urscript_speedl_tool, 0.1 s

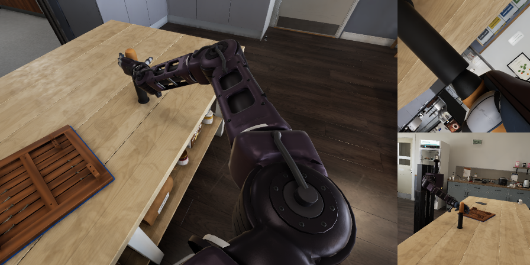R -229 377 665, 7 5 100, -99 14 6, 81, tips 12 -11 103, 17 89 104, 3 89 105, -10 90 102, -24 86 86. Base. Head -51 50. Camera 1291, 0 77 64, 100 0 0

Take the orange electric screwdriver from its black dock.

speedl(in_tool([0.000, 0.000, 0.000, 0.00, 0.00, 0.00]), a=5)
rq_move(0)
set_thumb([0.000, 0.000, 0.000])
set_index([0.007, -0.025, 0.010])
set_middle([0.000, 0.000, 0.000])
set_ring([0.000, 0.000, 0.000])
set_little([0.000, 0.000, 0.000])
set_base([0.000, 0.000, 0.00])
set_head([0.00, 0.00])
